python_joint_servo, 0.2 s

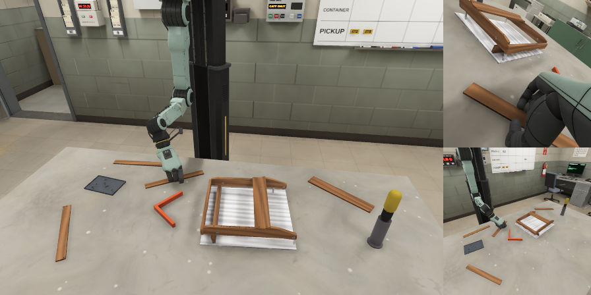R joints -27 -4 100 26 -71 -35, 399 285 -2, -15 4 -99, 47 88 -4, 11, tips 22 34 129, 23 77 131, 8 52 83, -14 49 74. Torso joints 682. Base. Camera 1011 1070 768, -64 -55 -53, -65 76 -1
arm.servo_j([-0.477, -0.076, 1.749, 0.460, -1.240, -0.608])
arm.gripper.move(0.011)
arm.move_thumb(0.022, 0.034, 0.129)
arm.move_index(0.023, 0.077, 0.131)
arm.move_middle(0.008, 0.052, 0.083)
arm.move_ring(-0.014, 0.049, 0.074)
torso.move(0.682)
base.move(0.000, 0.000, 0.000)

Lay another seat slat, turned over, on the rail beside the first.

arm.servo_j([-0.478, -0.077, 1.763, 0.457, -1.251, -0.601])
arm.gripper.move(0.000)
arm.move_thumb(0.022, 0.038, 0.128)
arm.move_index(0.024, 0.071, 0.129)
arm.move_middle(0.008, 0.052, 0.080)
arm.move_ring(-0.014, 0.050, 0.071)
